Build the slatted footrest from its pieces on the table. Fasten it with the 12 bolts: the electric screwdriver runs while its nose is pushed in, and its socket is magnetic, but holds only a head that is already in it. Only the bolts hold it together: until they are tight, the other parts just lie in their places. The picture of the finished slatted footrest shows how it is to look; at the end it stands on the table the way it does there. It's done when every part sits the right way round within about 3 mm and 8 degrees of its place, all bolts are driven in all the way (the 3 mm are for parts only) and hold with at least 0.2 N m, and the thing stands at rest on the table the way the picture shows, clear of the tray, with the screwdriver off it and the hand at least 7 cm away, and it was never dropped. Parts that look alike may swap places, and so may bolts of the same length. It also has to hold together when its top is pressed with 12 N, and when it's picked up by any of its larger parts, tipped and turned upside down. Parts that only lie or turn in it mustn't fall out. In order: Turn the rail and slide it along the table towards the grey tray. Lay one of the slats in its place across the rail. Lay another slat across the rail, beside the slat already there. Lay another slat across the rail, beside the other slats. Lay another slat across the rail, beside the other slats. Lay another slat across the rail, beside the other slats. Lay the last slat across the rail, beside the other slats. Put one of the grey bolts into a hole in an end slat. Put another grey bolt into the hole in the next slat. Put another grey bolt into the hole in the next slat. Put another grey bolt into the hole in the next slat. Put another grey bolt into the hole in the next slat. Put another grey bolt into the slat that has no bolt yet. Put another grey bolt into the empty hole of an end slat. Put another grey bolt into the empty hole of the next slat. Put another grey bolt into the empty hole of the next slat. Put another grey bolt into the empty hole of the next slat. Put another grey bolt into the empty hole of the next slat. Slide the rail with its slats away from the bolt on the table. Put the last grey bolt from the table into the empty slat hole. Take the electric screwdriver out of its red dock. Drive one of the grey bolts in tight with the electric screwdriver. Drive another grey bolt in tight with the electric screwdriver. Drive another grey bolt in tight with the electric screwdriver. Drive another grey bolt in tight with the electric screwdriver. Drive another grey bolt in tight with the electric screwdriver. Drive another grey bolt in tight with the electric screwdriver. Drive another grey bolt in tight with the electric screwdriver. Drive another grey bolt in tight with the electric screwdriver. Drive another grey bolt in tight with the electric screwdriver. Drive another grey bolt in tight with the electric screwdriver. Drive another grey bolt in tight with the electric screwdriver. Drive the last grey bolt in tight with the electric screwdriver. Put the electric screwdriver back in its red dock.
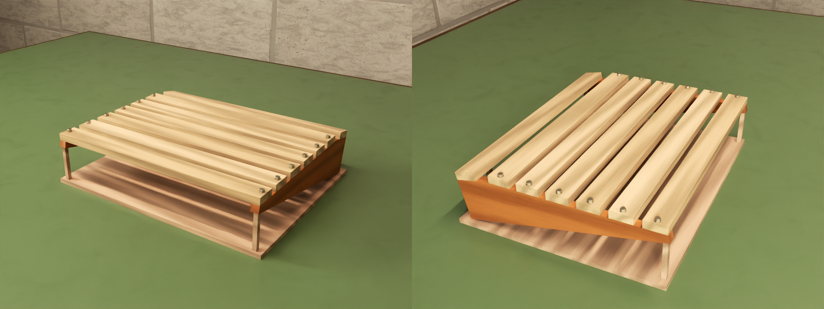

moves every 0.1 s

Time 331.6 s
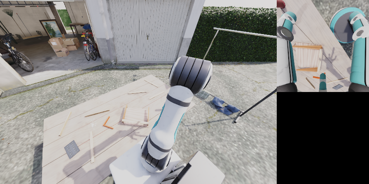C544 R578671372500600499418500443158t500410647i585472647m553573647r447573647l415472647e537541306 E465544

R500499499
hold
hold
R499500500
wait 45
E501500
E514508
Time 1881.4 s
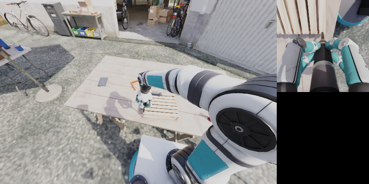C552 R510650338502600498413501451029t500478645i522493645m513518645r487518644l479493645e544532260 E513551

R499498502t503526483m479465467
R498498501t503526483
R497498500t503526483
R498498498t503526483i462516467
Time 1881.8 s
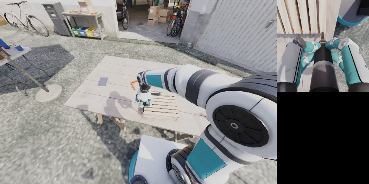C552 R509650339502600498413501451029t500478645i522493645m513518645r487518644l479493645e543533262 E513551

R499498496t503526483i463516467m479465466
R500498495t503526483m478465465
R502498495t503526483i462517466m478464465
R504498497t503526483
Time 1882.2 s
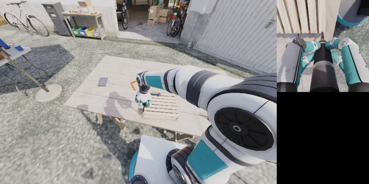C552 R509650338503600498413502451029t500478645i522493645m513518645r487518644l479493645e544532260 E513551

R505498499t503526483i461517465
R503498500t503526483m479465466
R500498501t503526483
R499498501t503526483i462517466
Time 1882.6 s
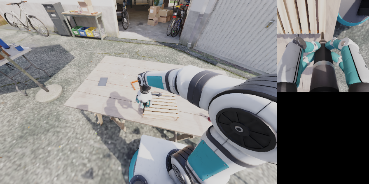C552 R510650338502600498413501451029t500478645i522493645m513518645r487518644l479493645e544532260 E513551

R500499500t503526483i463517467
Rt503526483
Rt503526483i462517466
R500499499t503526483
Rt503526483
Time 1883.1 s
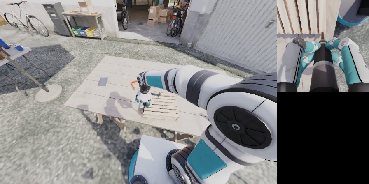C552 R510651338502600498413501451029t500478645i522493645m513518645r487518644l479493645e543533261 E513551

Rt503526483i463517467
Rt503526483
Rt503526483i462517466
R501501499t503526483r522472472
R501502499t503526483
R501503499t503526483i463517467
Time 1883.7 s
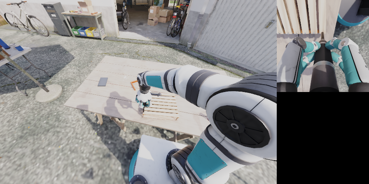C551 R510651338503600498413501451029t500478645i522493645m513518645r487518644l479493645e543533262 E513551

R501503499t503526483m479465467
R501503499t503526483
R501503499t503526484i462517467
R500503499t503526484
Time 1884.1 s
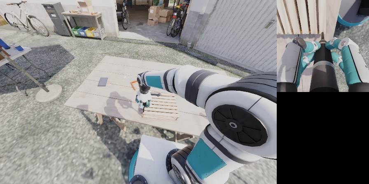C551 R510651339503600498413501451029t500478645i522493645m513518645r487518644l479493645e543533262 E513551

Rt503526483i463517467
R501503499t503526483m478465466
Rt503526483
Rt503526483m479465467
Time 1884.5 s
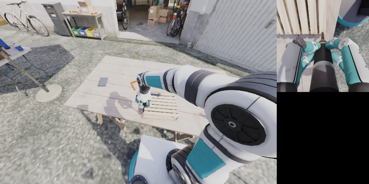C551 R510652339503600498413501451029t500478645i522493645m513518645r487518644l479493645e543533262 E513551

Rt503526483
Rt503526483
Rt503526483
Rt503526483
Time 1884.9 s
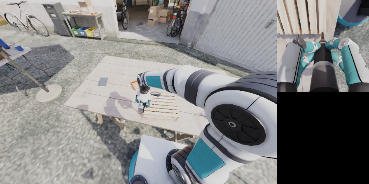C551 R510652339503600498413501451029t500478645i522493645m513518645r487518644l479493645e543533262 E513551

Rt503526483
R501503498t503526483
Rt503526483
Rt503526483m478465466
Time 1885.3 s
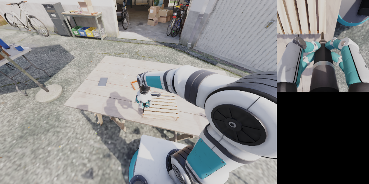C551 R510652338503600498413501451029t500478645i522493645m513518645r487518644l479493645e543533262 E513551

R501503499t503526483
Rt503526483
Rt503526483m479465467
Rt503526483
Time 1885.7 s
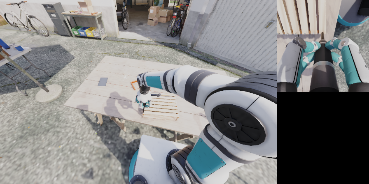C551 R510652338503600498413501451029t500478645i522493645m513518645r487518644l479493645e543533262 E513551

Rt503526483
Rt503526483
R501503499t503526483
Rt503526483
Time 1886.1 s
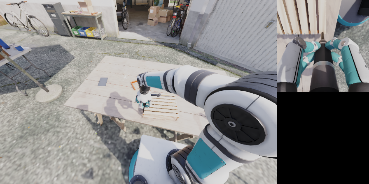C551 R510652338503600498413501451029t500478645i522493645m513518645r487518644l479493645e543533262 E513551

Rt503526483
Rt503526483
R501503499t503526483
Rt503526483
